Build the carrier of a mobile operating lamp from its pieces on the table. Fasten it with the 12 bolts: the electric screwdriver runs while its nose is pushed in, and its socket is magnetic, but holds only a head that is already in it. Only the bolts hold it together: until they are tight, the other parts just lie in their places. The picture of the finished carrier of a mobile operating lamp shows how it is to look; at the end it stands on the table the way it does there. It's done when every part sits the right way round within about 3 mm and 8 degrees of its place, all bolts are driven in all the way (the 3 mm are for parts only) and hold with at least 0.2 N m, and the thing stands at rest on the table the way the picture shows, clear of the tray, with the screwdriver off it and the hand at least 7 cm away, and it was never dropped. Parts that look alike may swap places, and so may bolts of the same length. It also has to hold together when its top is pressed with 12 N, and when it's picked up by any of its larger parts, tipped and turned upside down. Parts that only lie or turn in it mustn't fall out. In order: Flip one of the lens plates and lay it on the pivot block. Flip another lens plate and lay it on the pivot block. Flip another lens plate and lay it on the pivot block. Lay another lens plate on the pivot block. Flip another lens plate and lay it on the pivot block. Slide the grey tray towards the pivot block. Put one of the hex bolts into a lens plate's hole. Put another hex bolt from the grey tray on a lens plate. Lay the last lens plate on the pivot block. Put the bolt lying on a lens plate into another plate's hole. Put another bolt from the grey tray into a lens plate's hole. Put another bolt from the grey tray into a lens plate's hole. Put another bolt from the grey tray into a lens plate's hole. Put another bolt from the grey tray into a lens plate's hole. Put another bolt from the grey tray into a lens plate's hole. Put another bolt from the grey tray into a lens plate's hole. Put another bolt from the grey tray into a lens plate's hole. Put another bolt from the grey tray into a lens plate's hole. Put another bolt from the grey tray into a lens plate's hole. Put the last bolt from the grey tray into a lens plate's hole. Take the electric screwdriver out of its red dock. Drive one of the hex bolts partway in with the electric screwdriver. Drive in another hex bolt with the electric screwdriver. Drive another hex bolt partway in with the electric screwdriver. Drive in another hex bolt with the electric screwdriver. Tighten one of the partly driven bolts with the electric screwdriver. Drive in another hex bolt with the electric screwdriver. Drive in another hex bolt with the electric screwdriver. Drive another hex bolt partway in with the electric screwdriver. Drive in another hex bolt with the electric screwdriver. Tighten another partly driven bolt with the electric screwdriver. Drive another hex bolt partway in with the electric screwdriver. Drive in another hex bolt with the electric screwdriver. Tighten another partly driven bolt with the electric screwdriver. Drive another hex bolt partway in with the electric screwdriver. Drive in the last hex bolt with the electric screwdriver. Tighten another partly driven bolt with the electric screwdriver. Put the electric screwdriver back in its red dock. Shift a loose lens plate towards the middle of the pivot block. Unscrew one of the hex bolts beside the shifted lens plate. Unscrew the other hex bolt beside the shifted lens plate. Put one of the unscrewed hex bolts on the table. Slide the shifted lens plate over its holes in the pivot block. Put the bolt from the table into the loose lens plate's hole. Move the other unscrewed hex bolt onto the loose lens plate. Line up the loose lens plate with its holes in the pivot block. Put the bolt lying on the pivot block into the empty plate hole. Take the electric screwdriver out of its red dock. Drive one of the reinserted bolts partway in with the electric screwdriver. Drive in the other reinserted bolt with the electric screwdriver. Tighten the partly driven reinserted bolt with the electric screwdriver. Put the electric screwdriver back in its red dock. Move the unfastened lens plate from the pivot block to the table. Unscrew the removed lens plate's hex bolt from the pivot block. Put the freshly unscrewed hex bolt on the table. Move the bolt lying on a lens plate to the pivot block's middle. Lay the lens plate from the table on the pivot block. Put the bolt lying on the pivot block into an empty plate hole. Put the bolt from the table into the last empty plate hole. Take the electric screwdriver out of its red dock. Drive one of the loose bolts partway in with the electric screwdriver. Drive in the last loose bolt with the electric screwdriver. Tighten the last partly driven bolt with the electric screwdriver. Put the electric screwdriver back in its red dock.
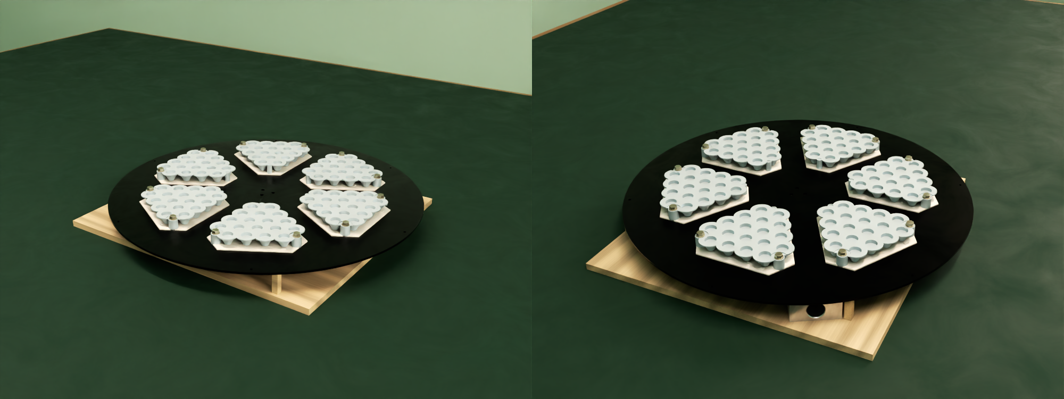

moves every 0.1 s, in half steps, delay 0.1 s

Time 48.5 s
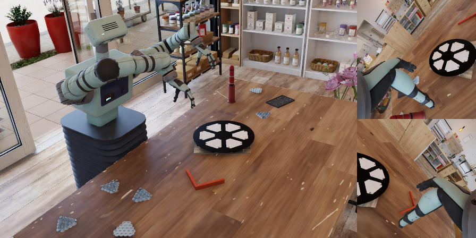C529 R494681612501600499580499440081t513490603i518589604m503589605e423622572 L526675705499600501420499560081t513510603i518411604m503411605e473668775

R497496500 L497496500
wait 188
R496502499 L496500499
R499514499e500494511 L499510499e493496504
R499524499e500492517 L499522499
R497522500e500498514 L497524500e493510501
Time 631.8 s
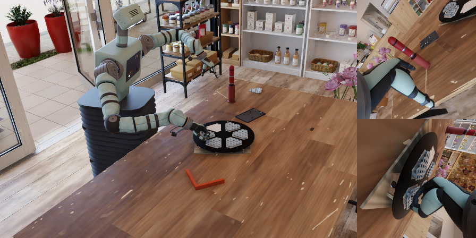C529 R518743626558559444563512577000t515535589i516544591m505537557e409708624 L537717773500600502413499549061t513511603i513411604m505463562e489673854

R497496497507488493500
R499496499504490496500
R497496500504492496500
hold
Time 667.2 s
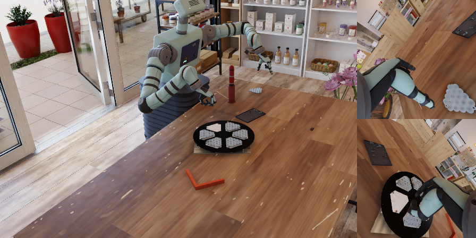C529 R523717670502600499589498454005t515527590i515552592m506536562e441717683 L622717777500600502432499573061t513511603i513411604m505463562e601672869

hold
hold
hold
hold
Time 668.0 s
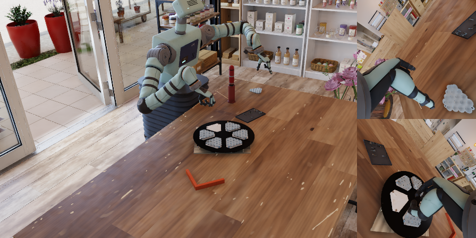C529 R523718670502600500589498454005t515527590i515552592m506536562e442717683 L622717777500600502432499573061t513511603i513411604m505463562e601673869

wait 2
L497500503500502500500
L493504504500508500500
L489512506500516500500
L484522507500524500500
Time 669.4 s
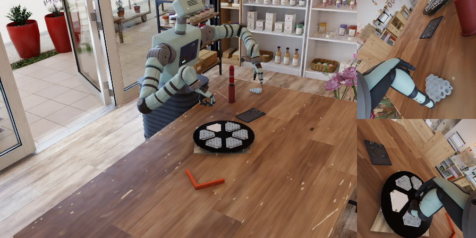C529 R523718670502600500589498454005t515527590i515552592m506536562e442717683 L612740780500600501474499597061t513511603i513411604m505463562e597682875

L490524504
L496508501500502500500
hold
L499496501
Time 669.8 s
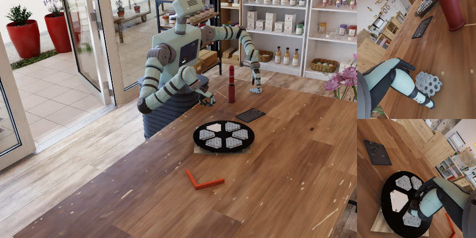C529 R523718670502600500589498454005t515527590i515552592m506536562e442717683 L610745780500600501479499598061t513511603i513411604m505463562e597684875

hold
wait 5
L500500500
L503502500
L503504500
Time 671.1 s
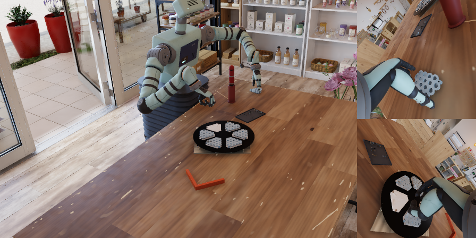C529 R523718670502600500589498454005t515527590i515552592m506536562e442717683 L611747780501600502480498598061t513511603i513411604m505463562e597685874

L497506500
L500506500
L500506500
L500508500
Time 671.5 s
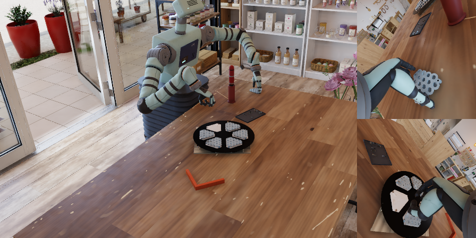C529 R523718670502600500589498454005t515527590i515552592m506536562e442717683 L611749779501600502480498598061t513511603i513411604m505463562e597687873

L499508501
L499506501
L499506501
L499506501
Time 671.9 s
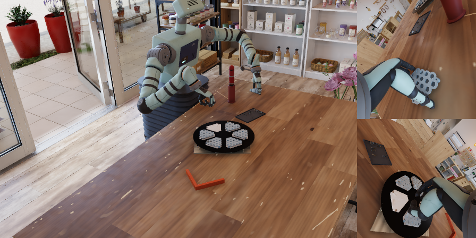C529 R523718670502600500589498454005t515527590i515552592m506536562e442717683 L612751779501600502480498598061t513511603i513411604m505463562e596688873

L499498501t500493501i500503501
Lt500490501i500505501
hold
Lt500493501i500505501
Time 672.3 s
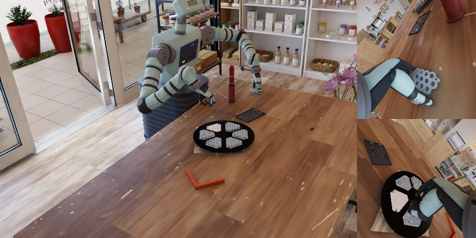C529 R523718670502600500589498454005t515527590i515552592m506536562e442717683 L612751779501600502480498598053t513504604i513414604m505463562e596688873

Lt500492501i500509501
hold
Li500508501
Lt500497500i500504501
Lt500495501i500506502m500500498
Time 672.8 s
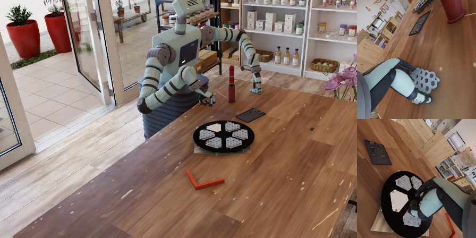C529 R523718670502600500589498454005t515527590i515552592m506536562e442717683 L612751779501600502480498598049t512502604i512417605m505463562e597688873

Lm500500497
Lt500494501i500507501
L500502503500500500500m500500497
hold
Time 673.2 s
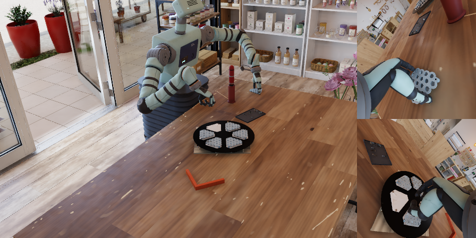C529 R523718670502600500589498454005t515527590i515552592m506536562e442717683 L612751779501600502480499598048t512502604i512418605m505463559e596688873

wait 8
Li501506501m500500499
hold
hold
hold
L499502501
L499500499500502500500
L500500494
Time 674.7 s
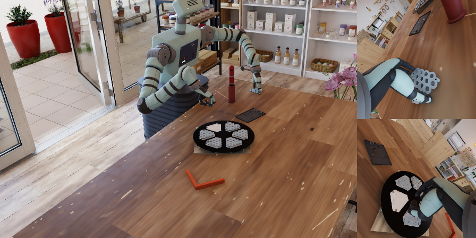C529 R523718670502600500589498454005t515527590i515552592m506536562e442717683 L612751779501600502480499598048t513502604i512419605m505463557e597688873

L500500486500504500500
L500500477500506500500
L502502467500508500500
L500502460500510500500
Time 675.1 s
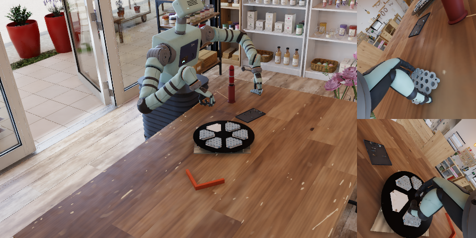C529 R523717670502600499589498454005t515527590i515552592m506536562e442717683 L612751774501600501484499599048t512502604i513420605m505463557e598690869

L500502455501512499500
L502500451501512499500
L502500451500512500500
L502500453500512500500
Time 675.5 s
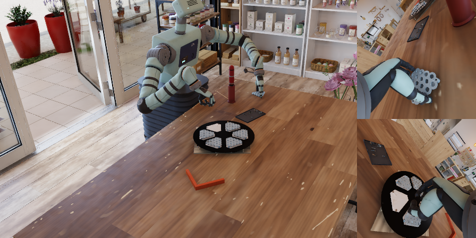C529 R523718670502600500589498454005t515527590i515552592m506536562e442717683 L613751764501600501493499600048t512502604i513420605m505463557e601694859

L500500455500512500500i500504501
L500500455500512500500
L499502453500512500500t501493501
L498502452501512499500
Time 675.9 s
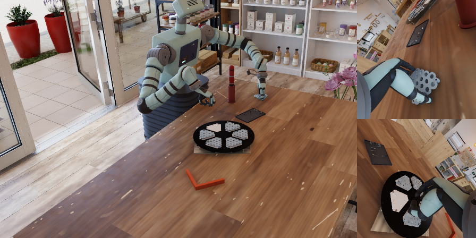C529 R523717670502600499589498454005t515527590i515552592m506536562e442717683 L613751753501600501503499600048t512502604i512420605m505463557e603697849

L499502453501512499500
L500502455500512500500
L500500455500512500500
L499498453501512499500
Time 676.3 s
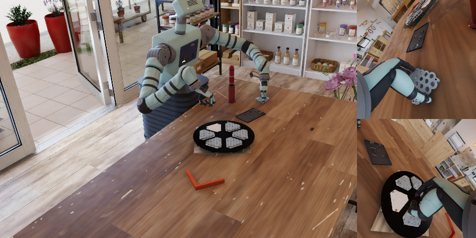C529 R523718670502600500589498454005t515527590i515552592m506536562e442717683 L613751743501600501512499599048t513502604i512420605m505463557e604699839

L498498452501512499500
L499498453500512500500t499493500
L500500460500510500500
L502500467499508499500
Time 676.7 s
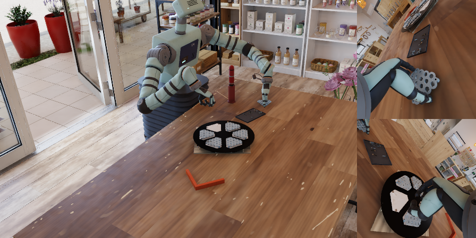C529 R523718670502600500589498454005t515527590i515552592m506536562e442717683 L613751733501600501521499598048t512501604i513419605m505463557e603700827

L500500477t500494501
L499500484501502499500
L499500493501502499500
hold
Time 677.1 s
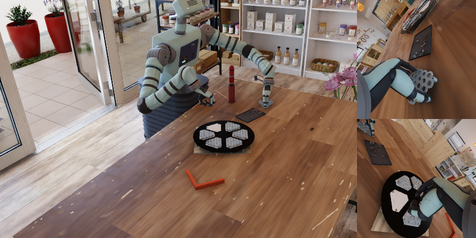C529 R523718670502600500589498454005t515527590i515552592m506536562e442717683 L613751729502600501524499597046t512500604i513420606m505463557e603700823

hold
hold
Lt501495500
hold
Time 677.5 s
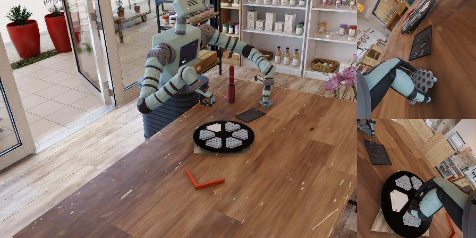C529 R523718670502600500589498454005t515527590i515552592m506536562e442717683 L613751729502600501524499597046t512500604i513420605m505463557e603700823

Lt500498500i500502500
L499498501t500501500i500499500
Lt500502500
Lt500503500i500498500
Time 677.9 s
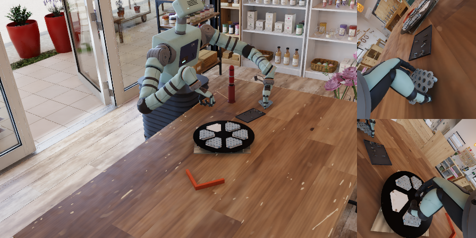C529 R523718670502600500589498454005t515527590i515552592m506536562e442717683 L613751729502600501524499597047t513501604i513419605m505463557e603700823

Lt500503500i500498500
Lt500504501i500496500
L499494501t500508499i500492498m500500502
L499488501i501492498m500500504
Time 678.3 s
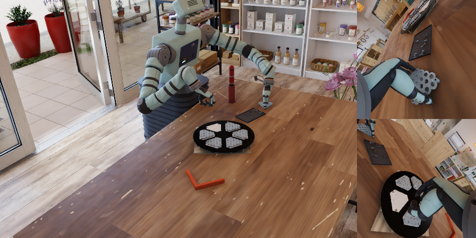C529 R523718670502600500589498454005t515527590i515552592m506536562e442717683 L613751729502600501524499597055t512507604i512414605m505463557e603700823

L499478501t500504499i500496499m500500504
L500470500m500500503
L499470501i500501501m500500502
L497476503
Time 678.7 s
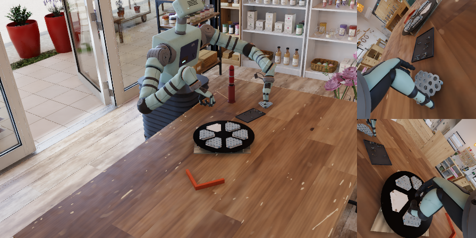C529 R523718670502600500589498454005t515527590i515552592m506536562e442717683 L613746728502600501524498597061t512510603i513410603m505464562e604697823

L499486501
hold
hold
hold
hold
